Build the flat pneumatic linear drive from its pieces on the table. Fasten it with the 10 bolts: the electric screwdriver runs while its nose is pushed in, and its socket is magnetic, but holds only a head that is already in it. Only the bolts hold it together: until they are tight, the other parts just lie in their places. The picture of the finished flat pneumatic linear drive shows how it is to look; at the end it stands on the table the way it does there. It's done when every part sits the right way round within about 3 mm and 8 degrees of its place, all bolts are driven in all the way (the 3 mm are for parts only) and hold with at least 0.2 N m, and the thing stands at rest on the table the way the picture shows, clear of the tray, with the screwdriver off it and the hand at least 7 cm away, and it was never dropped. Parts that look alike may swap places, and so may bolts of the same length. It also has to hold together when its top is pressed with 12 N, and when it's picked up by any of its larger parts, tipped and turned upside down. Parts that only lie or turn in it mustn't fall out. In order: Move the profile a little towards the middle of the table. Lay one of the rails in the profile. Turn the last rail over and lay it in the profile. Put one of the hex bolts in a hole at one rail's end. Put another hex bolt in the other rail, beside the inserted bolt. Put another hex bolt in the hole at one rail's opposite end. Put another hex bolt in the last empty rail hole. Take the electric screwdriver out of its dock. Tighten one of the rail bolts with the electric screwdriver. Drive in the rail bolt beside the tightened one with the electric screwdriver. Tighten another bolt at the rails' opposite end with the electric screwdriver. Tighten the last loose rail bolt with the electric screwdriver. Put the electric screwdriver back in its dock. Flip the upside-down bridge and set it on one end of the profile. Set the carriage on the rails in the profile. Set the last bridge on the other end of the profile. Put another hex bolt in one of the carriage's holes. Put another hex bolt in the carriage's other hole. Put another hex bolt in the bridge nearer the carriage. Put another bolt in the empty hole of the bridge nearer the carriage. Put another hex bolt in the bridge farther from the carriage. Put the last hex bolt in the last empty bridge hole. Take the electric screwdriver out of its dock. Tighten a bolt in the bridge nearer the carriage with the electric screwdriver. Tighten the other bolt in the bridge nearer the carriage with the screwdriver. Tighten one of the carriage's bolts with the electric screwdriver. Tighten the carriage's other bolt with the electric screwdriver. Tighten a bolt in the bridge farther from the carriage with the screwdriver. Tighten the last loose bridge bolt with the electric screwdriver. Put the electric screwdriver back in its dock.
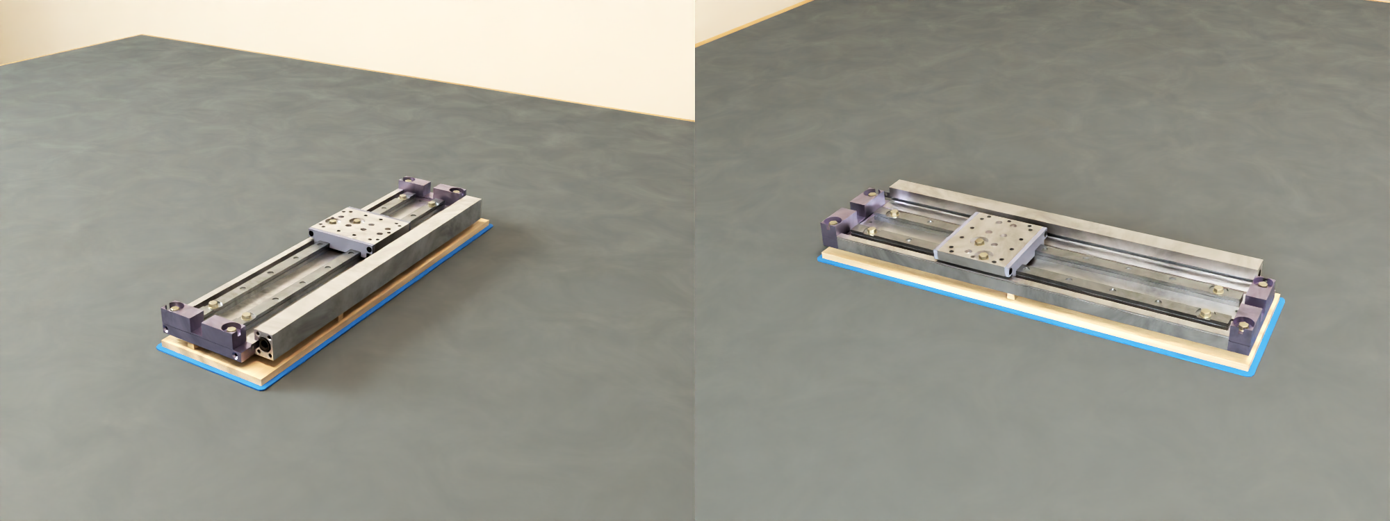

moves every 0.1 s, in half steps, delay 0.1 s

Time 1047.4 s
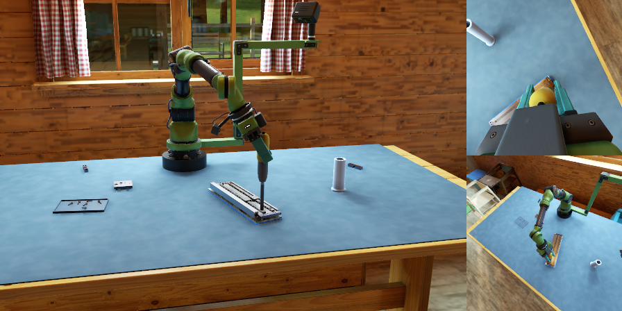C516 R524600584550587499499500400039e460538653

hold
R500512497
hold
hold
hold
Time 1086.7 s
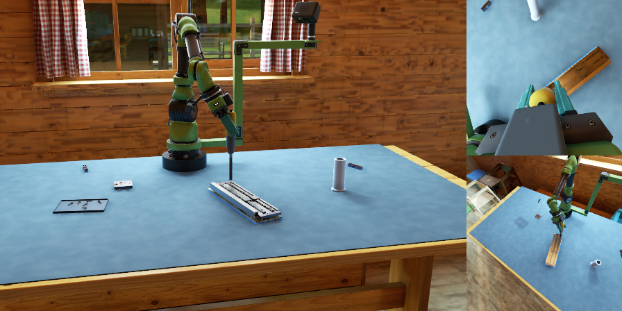C516 R502596642550586500499500400039e458512711

R500508500
R503506500
R503506500
R501510499
R500510500500500497500
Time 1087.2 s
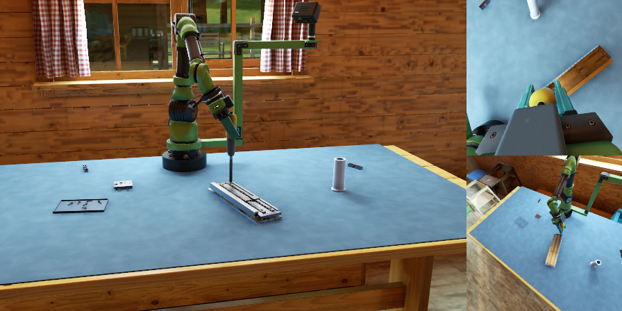C516 R502598642550587500499500400039e457512709

R501510501
R503512503
R503514503
hold
R500498500500500500500
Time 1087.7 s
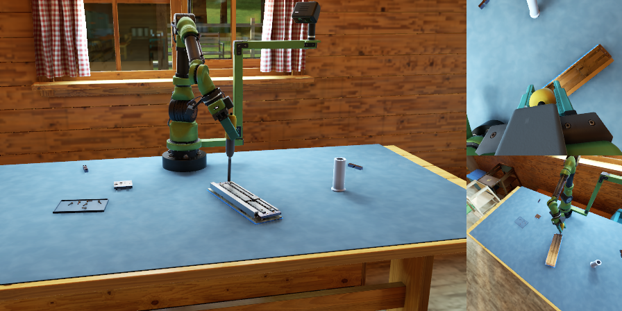C516 R502598642550587500499501400039e457512708

R499498501497500500500
hold
hold
hold
hold
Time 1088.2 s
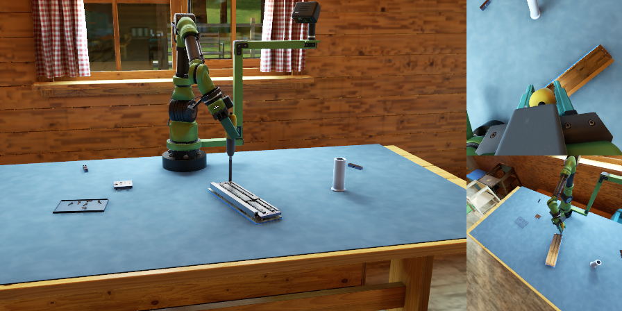C516 R502598642550586500499501400039e457512709

hold
hold
hold
hold
hold
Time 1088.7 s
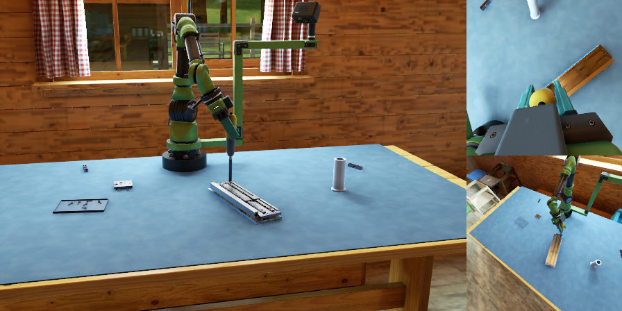C516 R502598642550586500499501400039e457512709

R501500499
hold
R500498497
R500498497
R500498497499500499500
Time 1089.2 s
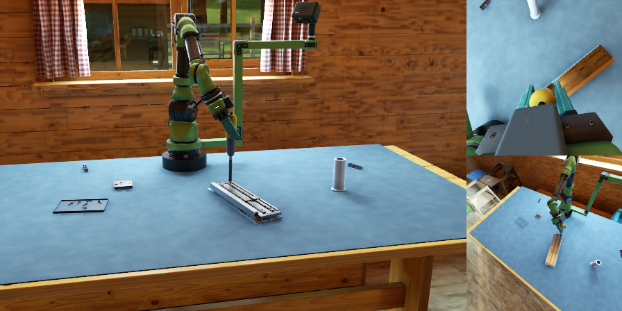C516 R502598642550587500499501400039e457512709

R500496500
hold
R499496499
R499496499
hold
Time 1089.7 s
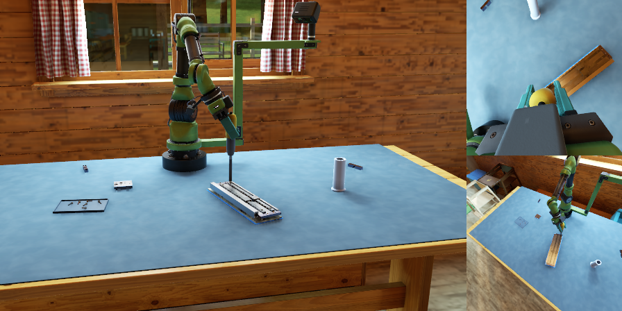C516 R502597642550586500499501400039e457512709

hold
hold
hold
hold
hold
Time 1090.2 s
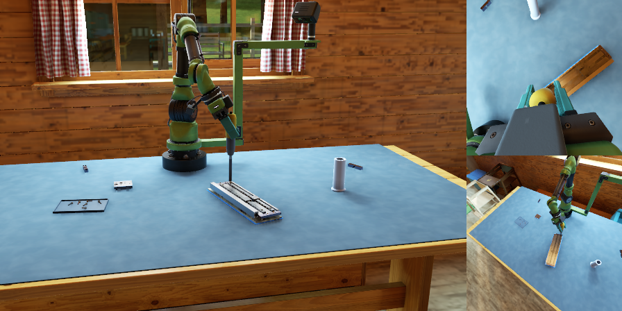C516 R502597642550586500499501400039e457512709

hold
hold
hold
hold
hold
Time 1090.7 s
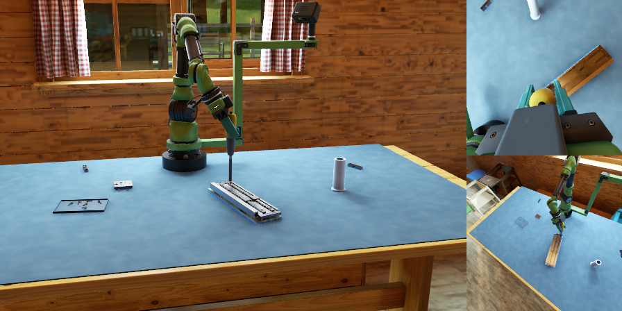C516 R502597642550586500499501400039e457512709

hold
hold
hold
hold
hold
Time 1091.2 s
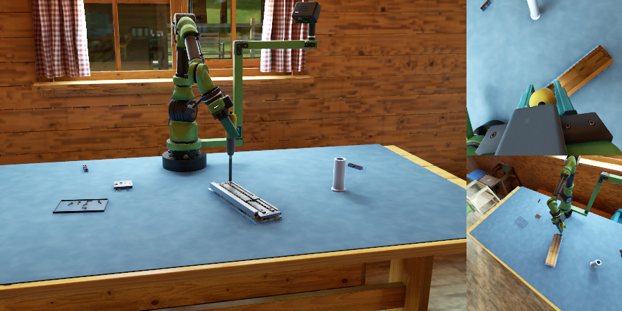C516 R502597642550586500499501400039e457512709

hold
hold
hold
hold
hold
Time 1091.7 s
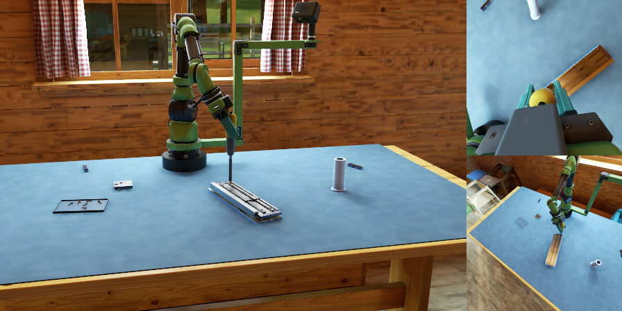C516 R502597642550586500499501400039e457512709

hold
hold
hold
hold
hold
hold
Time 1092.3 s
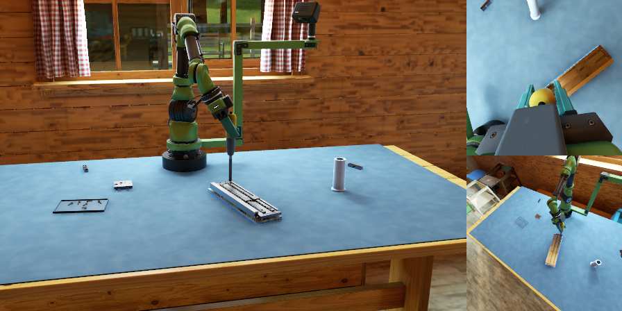C516 R502597642550586500499501400039e457512709

hold
hold
hold
hold
hold
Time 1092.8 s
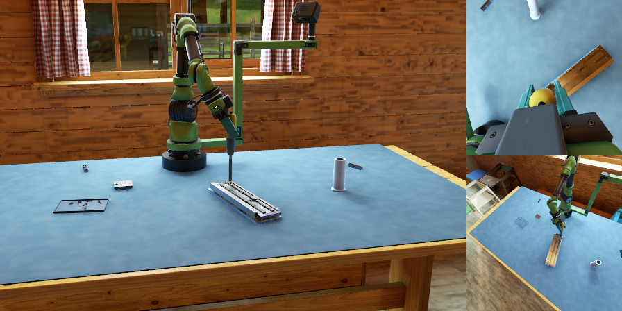C516 R502597642550586500499501400039e457512709

hold
hold
hold
hold
hold
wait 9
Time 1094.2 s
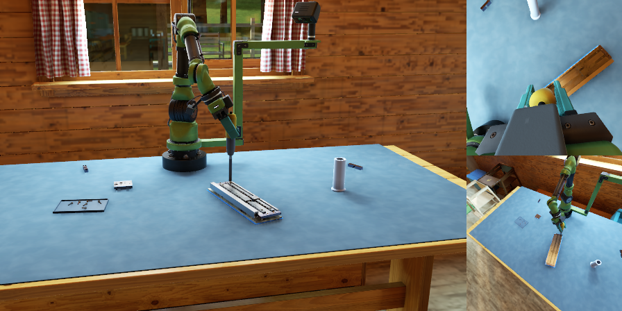C516 R502597642550586500499501400039e457512709

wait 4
R500498494
R502498490
R503498489
R503500489
R502500493
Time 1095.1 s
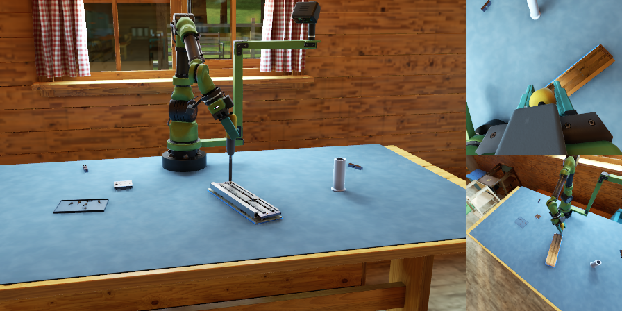C516 R502597641550587502499503400039e457512707

hold
hold
hold
R499498496
hold
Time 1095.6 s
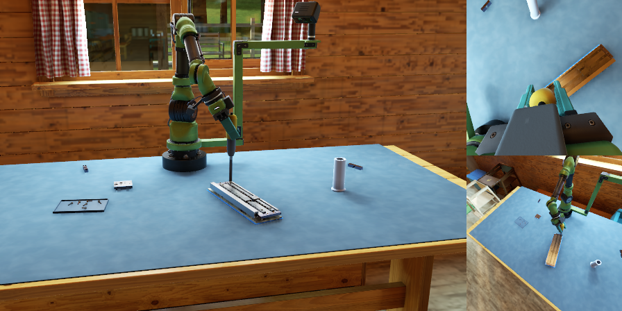C516 R502598641550587502499503400039e456512706

hold
hold
R499498493
hold
hold
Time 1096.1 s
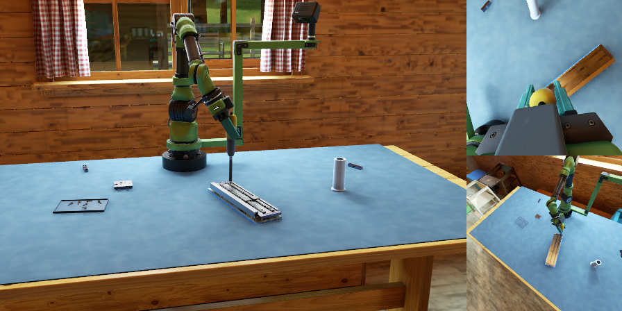C516 R502598641550586502499503400039e456512706

R500498494
hold
R500496494
R501494496
hold
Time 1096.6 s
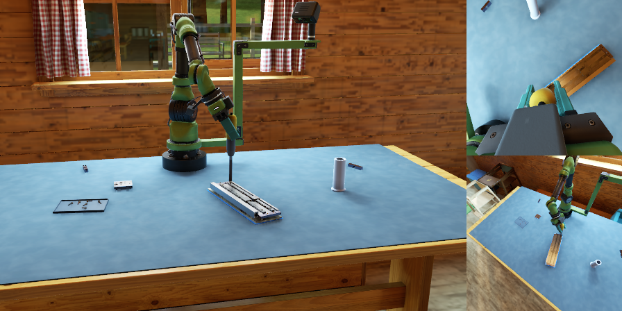C516 R502598641550586502499503400039e456512706

R500494494
R500496494
R500500494
R501504496
R501506499
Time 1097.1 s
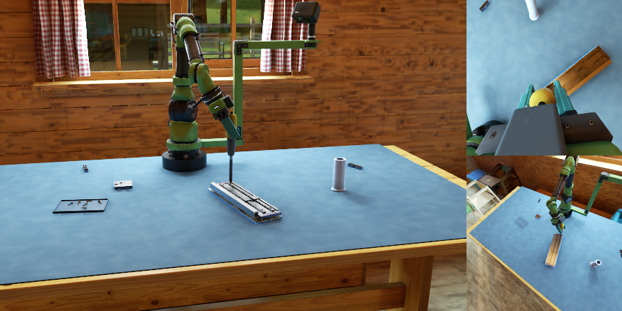C516 R502597640550586500499501400039e457512707

R500508500
R500510500
R500510500
R500510500
R499508501
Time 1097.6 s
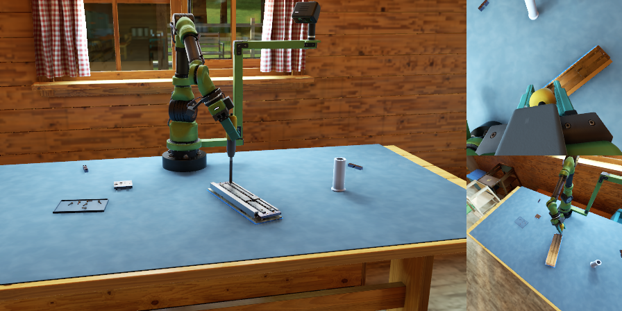C516 R503598640550586500499501400039e456512706

R499508501
hold
R499508501
R500508503
R501508501
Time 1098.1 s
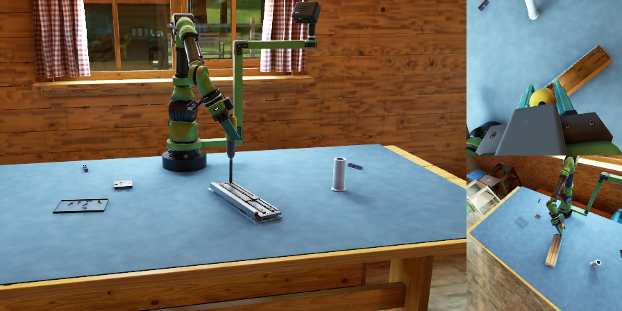C516 R502599640551586500499501400039e456512706

hold
hold
R500510503
hold
hold
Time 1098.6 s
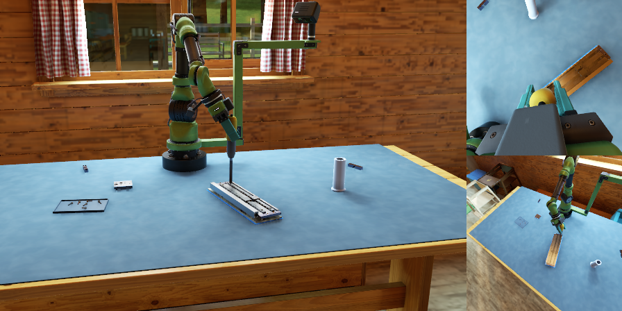C516 R502599640550586500499500400039e456512706

hold
hold
hold
hold
R500508500
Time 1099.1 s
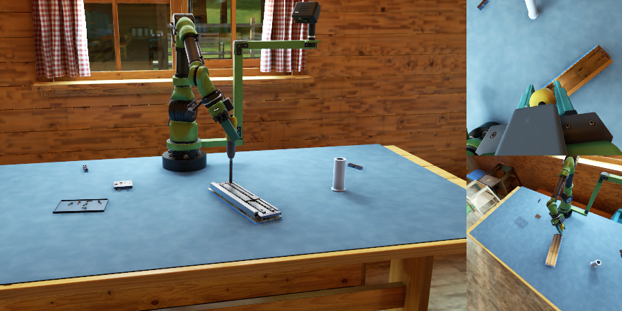C516 R502599640550586500499500400039e456512706

hold
R499508501
hold
R500508500
hold
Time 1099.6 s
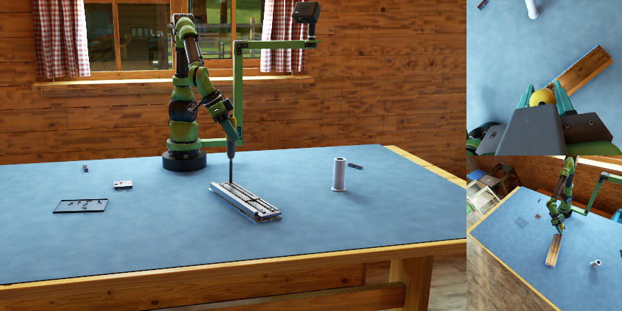C516 R502599640551586500499500400039e456512706

hold
hold
hold
hold
R501508501
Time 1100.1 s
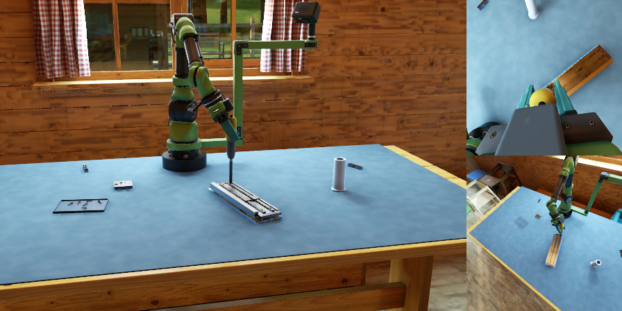C516 R502600640551586500499501400039e456512706

hold
hold
R500508500
R499508501
R499508501
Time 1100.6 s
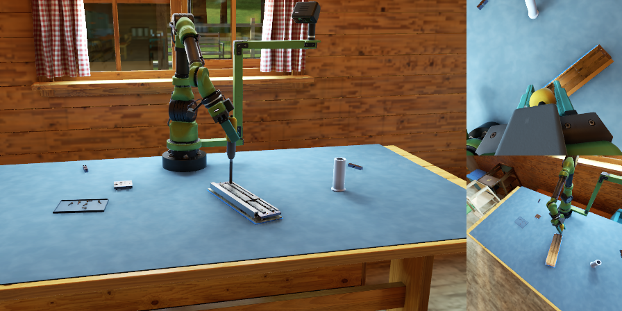C516 R502600640550586500499501400039e456512706

hold
R500508500
hold
R500510500
hold
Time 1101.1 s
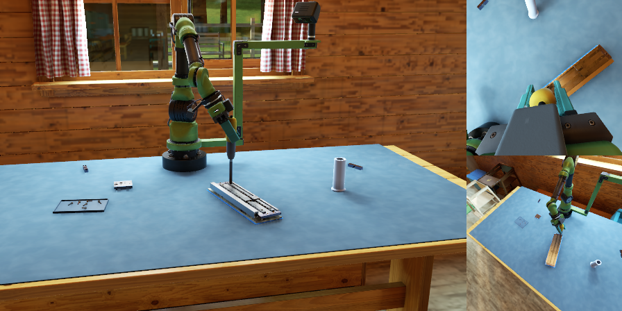C516 R502600640551586500499501400039e456512705

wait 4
R500512500
hold
hold
R501512501
hold
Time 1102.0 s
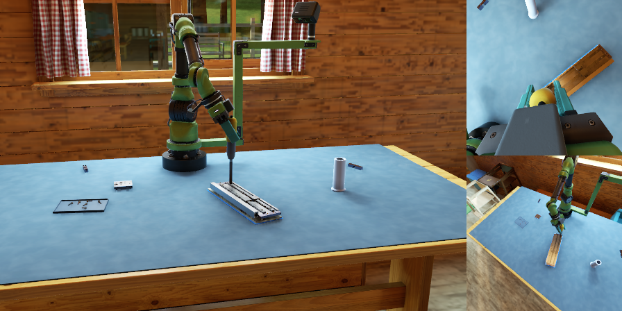C516 R502600640551586500499501400039e456512705

hold
R500512503
hold
hold
hold
hold
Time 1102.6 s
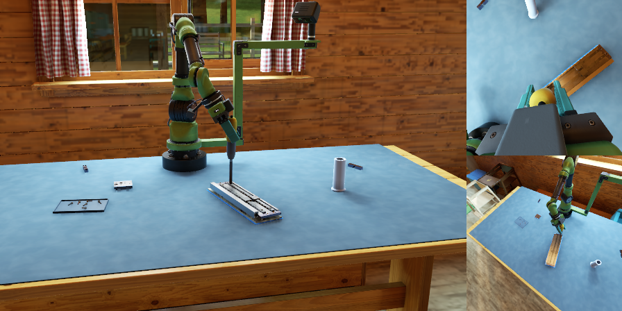C516 R502600640550586500499501400039e456512705

hold
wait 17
R500506503
R500500503
R499496501
R499494501
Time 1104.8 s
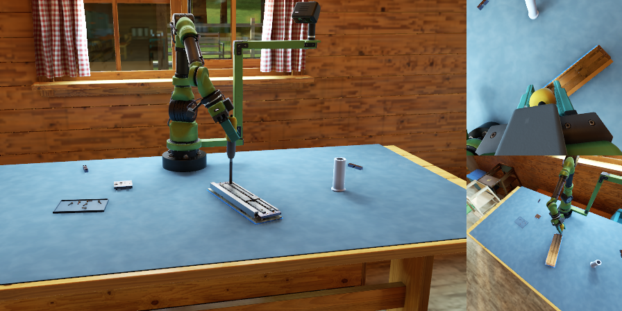C516 R502599640551586500499500400039e456512706

R499492501500500500500
R499482501
R499466501
R510456502
R541448499
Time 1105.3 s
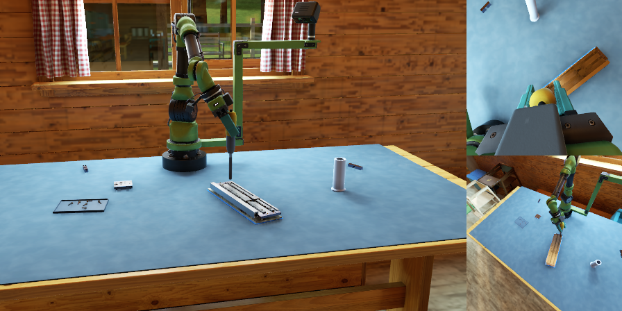C516 R502594640551586499499500400039e457512709

R569446497500498500500
R583452497499498499500
R589460500499498499500
R593464501499498499500
R596466501499498499500
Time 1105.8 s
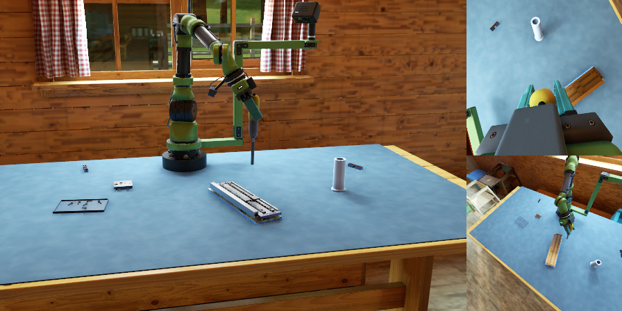C516 R523582641550586500500499400039e458512708

R599466501497498497500
R602468501
R602474501499498499500
R600478500499498499500
R602480499499498499500
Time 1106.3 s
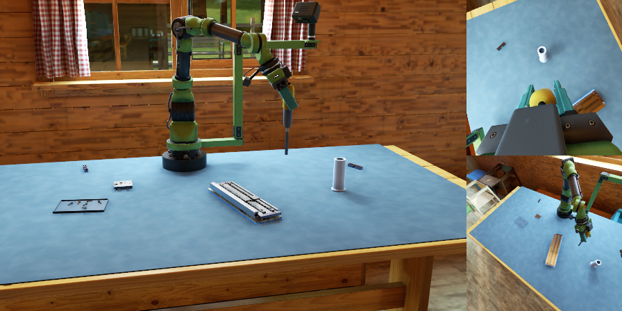C516 R550574642551586499502498400039e459515692

R603484497497498497500
R603492497
R602498496499498499500
R598502497499498499500
R583504497
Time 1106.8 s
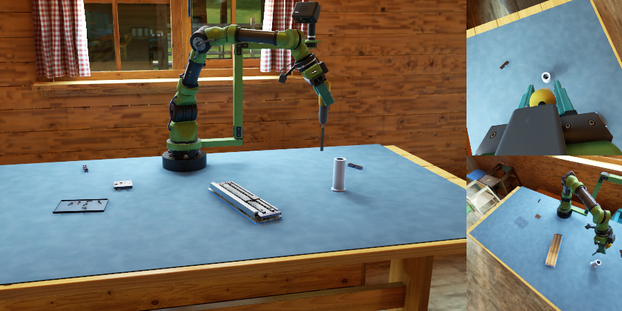C516 R579571642552585500504497400039e476524676

R561504497
R537504495497498500500
R516502496
hold
hold
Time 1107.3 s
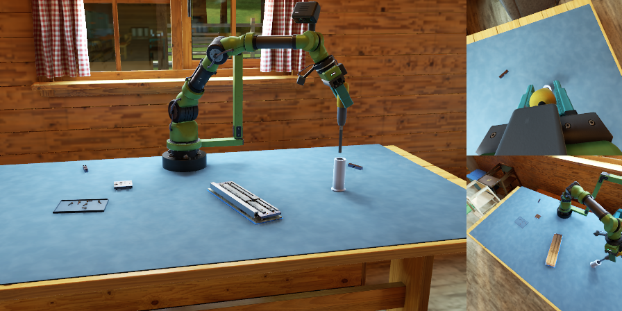C516 R591572642552585499505496400039e489532672

R500498500
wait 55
R500504500
R499516499
R499532499
R499544499
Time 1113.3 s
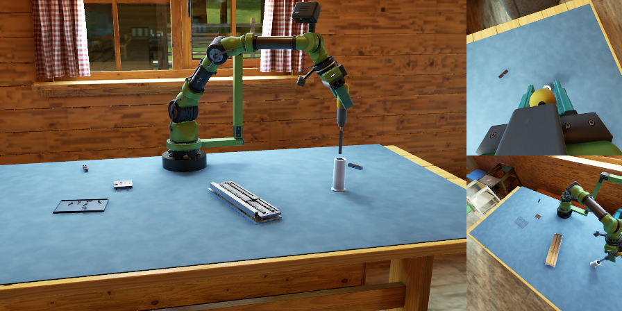C516 R591574642552585499505496400039e489532672

R500552500
R500560500
R501564499
R501566499
R500560500
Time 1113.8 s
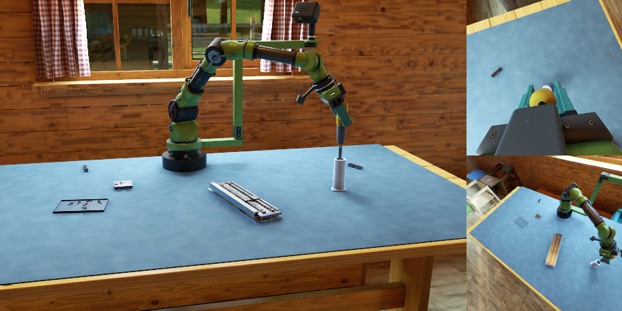C516 R591590642553585499505496400039e488534670

R500550500
R503538500
R503526500
R500516500
R500506500
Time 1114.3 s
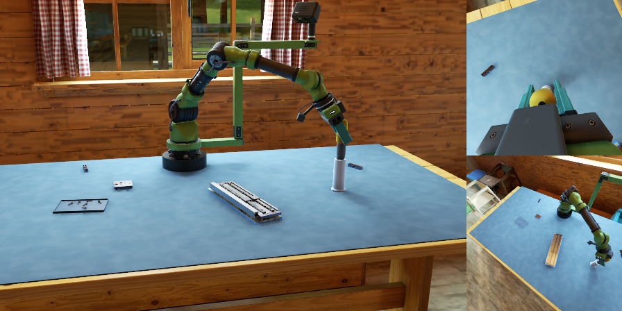C516 R592603642552585499505496400039e490537667

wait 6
R501502499500500500527
R501504499
hold
hold
hold
R500500500
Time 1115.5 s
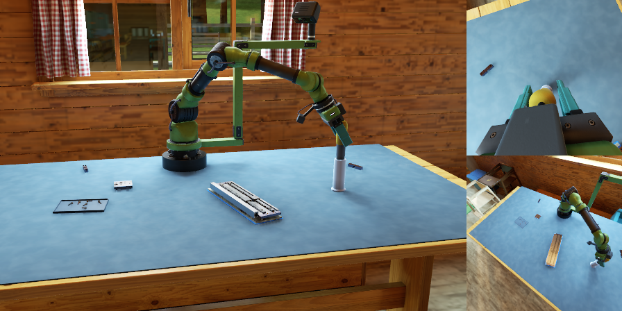C516 R592604641552585499505496400057e490537667

hold
hold
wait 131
R497494500
R494486500e490496496
R493480501
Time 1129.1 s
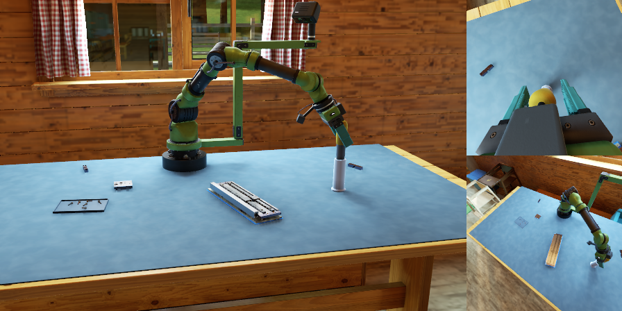C516 R591603641552585499505496400066e490537667

R493480501
R494478500
R494476500
R492470500
R487460501
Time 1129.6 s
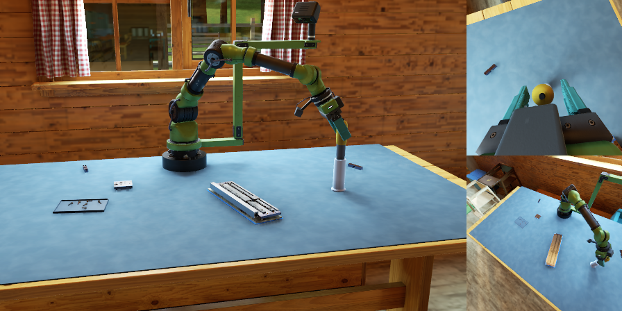C516 R589597641552585499505496400066e487535667

R482440504501498501500
R476422507501494504463
R479436512500484511500
R488464520498474516500
R498488524497468520500
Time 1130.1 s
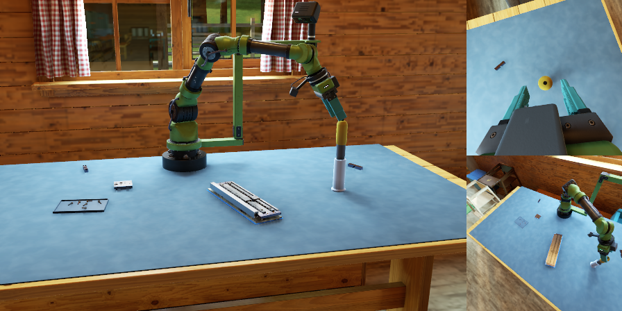C516 R584581643549587502511496401066e484530671

R503502523497468520500
R504508524495470518500
R504508521494470520500
R504508521493468518500
R504510521493468518500
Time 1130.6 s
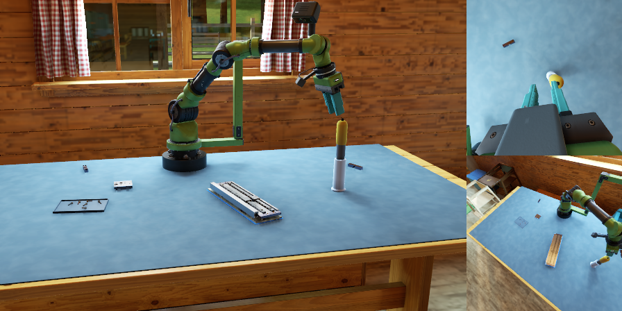C516 R584581649530595510540496409029e495537671

R504510521490468518500
R503510523488468517500
R504510521488470517500
R505508520487470515500
R504508518487468515500
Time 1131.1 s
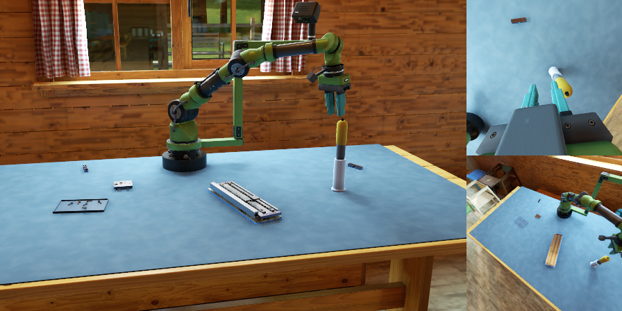C516 R585583655512599506566497425029e507545677

R503508517486468514500
R505508517486468511500
R505506517486470511500
R505506517483470511500
R507506518483468511500
